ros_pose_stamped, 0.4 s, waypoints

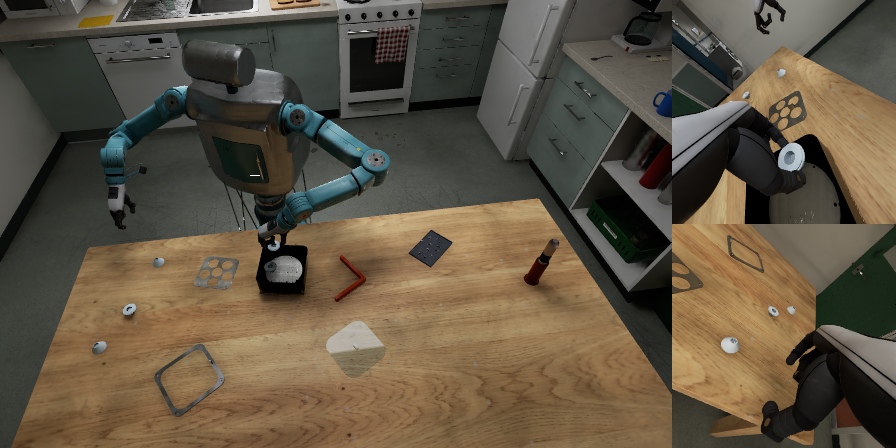R 480 -289 898, 0 0 -100, 97 26 0, 38, tips 15 10 114, 15 83 115, 7 44 75. L 417 245 879, -5 -2 -100, -45 90 0, 23, tips 15 -20 124, 15 -73 125, 6 -44 68. Base. Camera 1125 731 1902, -63 -23 -75, -32 95 -3
right_pose: {position: {x: 0.4800, y: -0.2889, z: 0.8985}, orientation: {x: 0.608, y: 0.794, z: 0.003, w: 0.001}}
right_gripper: {position: 0.0383}
right_thumb: {thumb_x: 0.0150, thumb_y: 0.0102, thumb_z: 0.1137}
right_index: {index_x: 0.0148, index_y: 0.0834, index_z: 0.1148}
right_middle: {middle_x: 0.0066, middle_y: 0.0436, middle_z: 0.0748}
left_pose: {position: {x: 0.4171, y: 0.2450, z: 0.8792}, orientation: {x: 0.229, y: -0.973, z: 0.006, w: 0.028}}
left_gripper: {position: 0.0232}
left_thumb: {thumb_x: 0.0151, thumb_y: -0.0203, thumb_z: 0.1244}
left_index: {index_x: 0.0150, index_y: -0.0734, index_z: 0.1250}
left_middle: {middle_x: 0.0063, middle_y: -0.0437, middle_z: 0.0682}
base: {forward: 0.0000, left: 0.0000, turn_left: 0.000}

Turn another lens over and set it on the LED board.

right_pose: {position: {x: 0.4804, y: -0.2892, z: 0.8982}, orientation: {x: 0.608, y: 0.794, z: 0.002, w: 0.001}}
right_gripper: {position: 0.0385}
right_thumb: {thumb_x: 0.0150, thumb_y: 0.0101, thumb_z: 0.1137}
right_index: {index_x: 0.0148, index_y: 0.0836, index_z: 0.1148}
right_middle: {middle_x: 0.0066, middle_y: 0.0436, middle_z: 0.0747}
left_pose: {position: {x: 0.4132, y: 0.2618, z: 0.8460}, orientation: {x: 0.222, y: -0.975, z: 0.015, w: -0.011}}
left_gripper: {position: 0.0085}
left_thumb: {thumb_x: 0.0157, thumb_y: -0.0242, thumb_z: 0.1244}
left_index: {index_x: 0.0151, index_y: -0.0699, index_z: 0.1244}
left_middle: {middle_x: 0.0063, middle_y: -0.0437, middle_z: 0.0685}
base: {forward: 0.0001, left: 0.0002, turn_left: 0.000}
